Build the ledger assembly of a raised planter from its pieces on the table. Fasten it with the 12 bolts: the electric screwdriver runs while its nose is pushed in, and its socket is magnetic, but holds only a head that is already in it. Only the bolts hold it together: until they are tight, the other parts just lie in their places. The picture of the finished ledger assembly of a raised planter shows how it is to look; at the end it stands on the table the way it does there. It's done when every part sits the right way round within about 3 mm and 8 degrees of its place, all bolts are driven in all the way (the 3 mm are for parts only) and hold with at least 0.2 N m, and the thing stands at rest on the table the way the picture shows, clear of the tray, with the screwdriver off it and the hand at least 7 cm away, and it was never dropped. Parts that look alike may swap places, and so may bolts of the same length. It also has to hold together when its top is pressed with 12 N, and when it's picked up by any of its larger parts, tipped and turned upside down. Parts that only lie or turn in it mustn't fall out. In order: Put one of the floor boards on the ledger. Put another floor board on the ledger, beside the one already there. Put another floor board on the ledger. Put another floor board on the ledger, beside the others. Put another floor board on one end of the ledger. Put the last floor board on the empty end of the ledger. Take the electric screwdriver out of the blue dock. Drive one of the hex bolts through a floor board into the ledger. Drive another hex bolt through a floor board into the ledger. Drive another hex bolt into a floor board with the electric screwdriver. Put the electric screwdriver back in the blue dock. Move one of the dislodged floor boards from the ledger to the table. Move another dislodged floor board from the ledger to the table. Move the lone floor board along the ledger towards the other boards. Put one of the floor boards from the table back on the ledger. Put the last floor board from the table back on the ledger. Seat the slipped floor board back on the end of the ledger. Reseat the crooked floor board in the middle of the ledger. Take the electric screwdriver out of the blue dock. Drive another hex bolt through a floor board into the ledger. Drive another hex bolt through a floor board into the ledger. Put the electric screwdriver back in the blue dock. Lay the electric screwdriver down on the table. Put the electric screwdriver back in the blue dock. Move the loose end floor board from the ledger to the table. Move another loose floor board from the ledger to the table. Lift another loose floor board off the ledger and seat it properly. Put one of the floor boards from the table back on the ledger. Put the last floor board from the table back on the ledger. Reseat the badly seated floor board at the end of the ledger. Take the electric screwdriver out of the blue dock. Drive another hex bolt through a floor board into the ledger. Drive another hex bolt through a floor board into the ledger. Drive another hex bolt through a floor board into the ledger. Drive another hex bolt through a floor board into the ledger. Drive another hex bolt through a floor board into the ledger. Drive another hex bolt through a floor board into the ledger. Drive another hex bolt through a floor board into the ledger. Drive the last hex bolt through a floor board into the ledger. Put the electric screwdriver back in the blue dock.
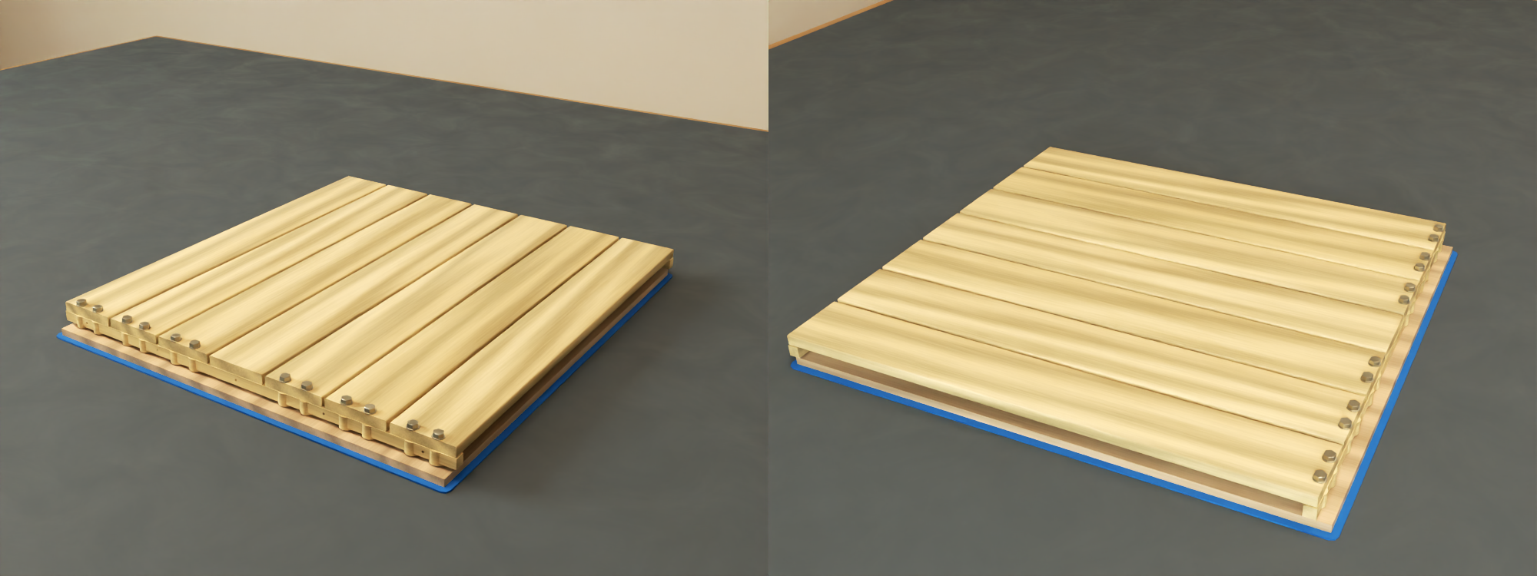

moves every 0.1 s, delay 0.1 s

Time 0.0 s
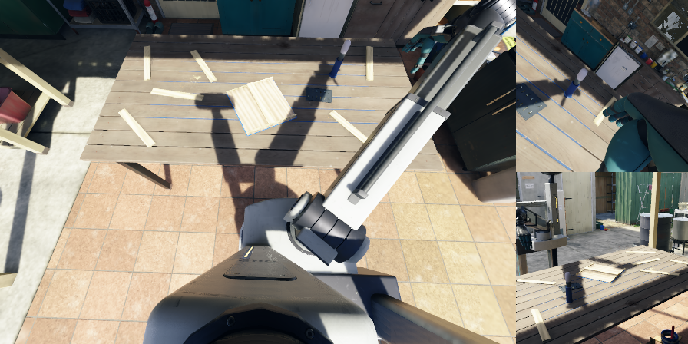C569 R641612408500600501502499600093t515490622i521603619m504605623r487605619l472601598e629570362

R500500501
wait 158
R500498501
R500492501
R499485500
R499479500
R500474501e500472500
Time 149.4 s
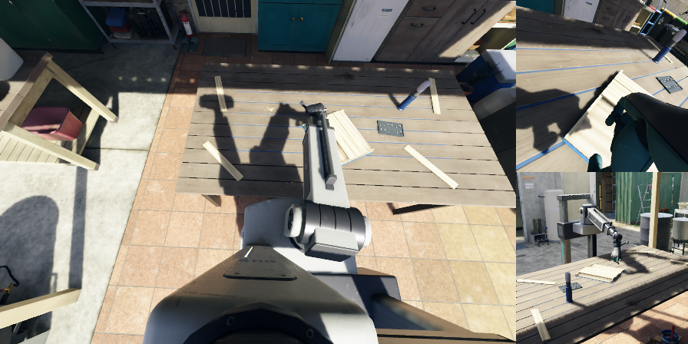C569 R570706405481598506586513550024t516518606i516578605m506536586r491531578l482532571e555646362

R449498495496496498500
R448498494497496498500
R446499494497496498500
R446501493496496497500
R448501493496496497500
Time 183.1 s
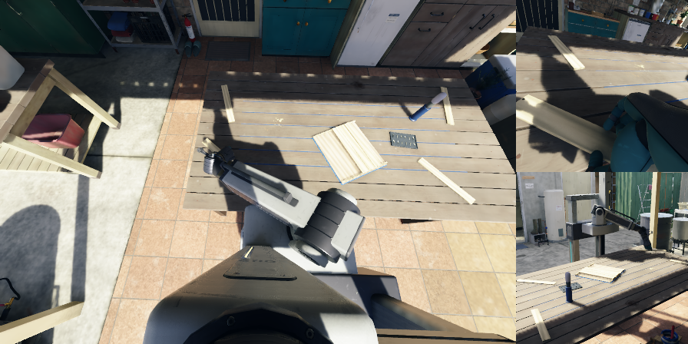C569 R449710356467592521567507574014t517522606i517569605m507533570r492529564l483531556e468653310

R506492514499495500500
R506491523498489499500
R504493530498484499500
R507495532499483499500t500510496
R514495532499483498500
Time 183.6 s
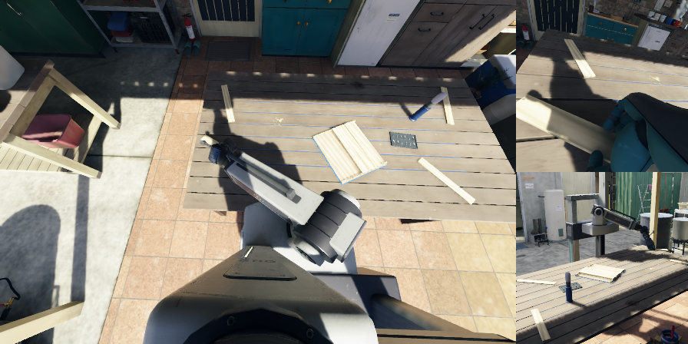C569 R452707367466593511550508586014t517522606i517569605m507533570r492529564l483531556e475649321

R519495529499483498500
R520497525499484499500
R521498521499486499500
R523499518499487499500
R524499516500487499500
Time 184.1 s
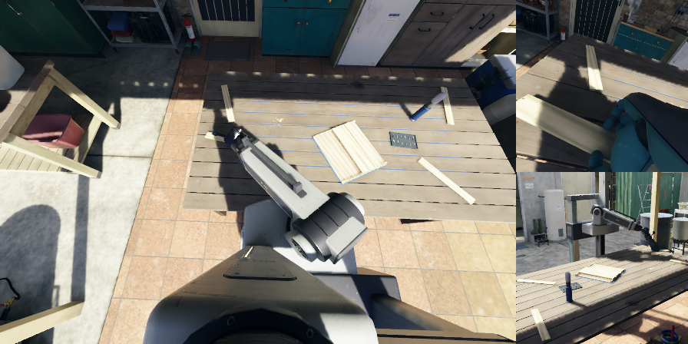C569 R462705380467594499524510597014t517522606i517569605m507533570r492529564l483531556e489647334

R525499516500488499500
R526498514500489498500
R526498512500489498500
R527499511499489499500
R528500510499489499500
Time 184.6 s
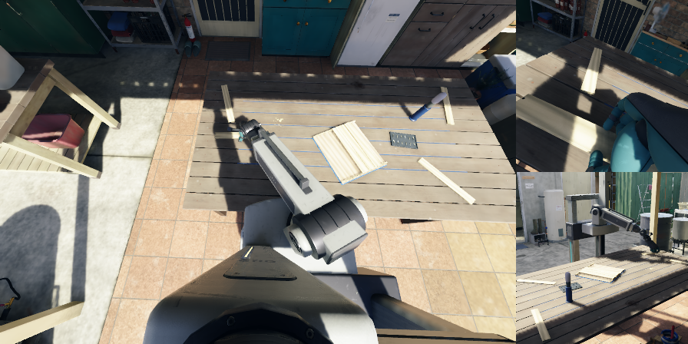C569 R476705386471595491502510599014t517522606i517569605m507533570r492529564l483531556e503646342

R530500508500489498500
R532500505500488498500
R534499503499488498500
R536498502499487498500
R538498500500486498500
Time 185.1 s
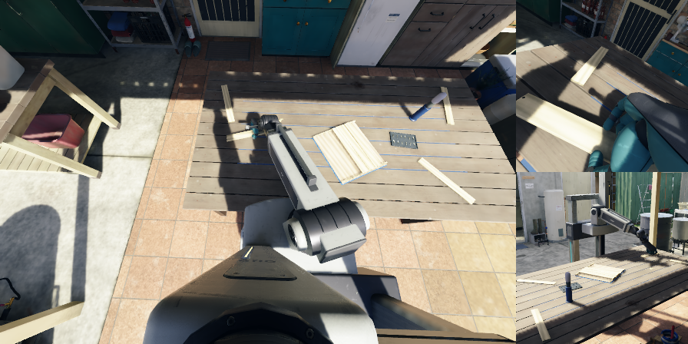C569 R494704388477596484480511597014t517522606i517569605m507533570r492529564l483531556e520645347

R541499498500485498500
R544499494500484498500
R545499491499483498500
R545500489499482498500
R544501487499481498500
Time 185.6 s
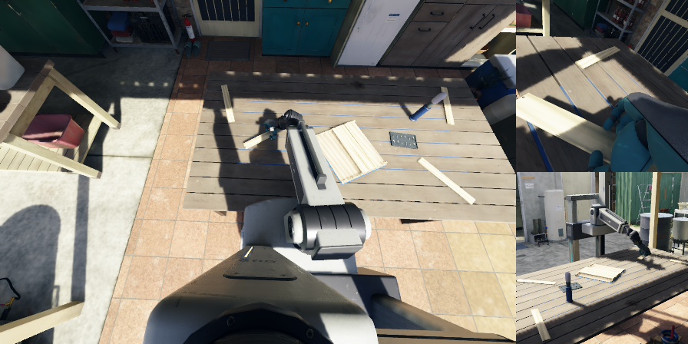C569 R517704384485597479452512587014t517522606i517569605m507533570r492529564l483531556e541644349

R542502484500481498500
R540502481500481498500
R538501479499481498500
R536501479499482498500
R534501480499481497500
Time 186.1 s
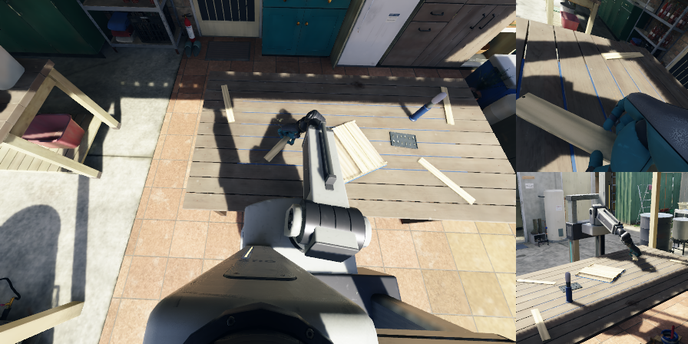C569 R540704372497597477423513563014t517522606i517569605m507533570r492529564l483531556e559644347

R533502480499481497500
R531503480499481498500
R529503480499481498500
R528503481499481498500
R528502483498481498500
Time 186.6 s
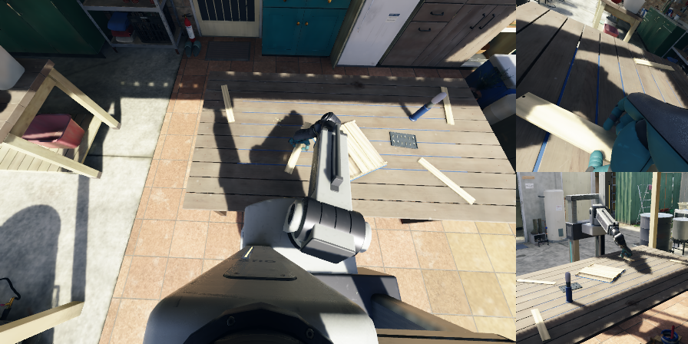C569 R557706361508597478407515533014t517522606i517569605m507533570r492529564l483531556e571645345

R528502487498481498500
R528502491498482498500
R528503493498482498500
R528504494497481498500
R529503495494482498500
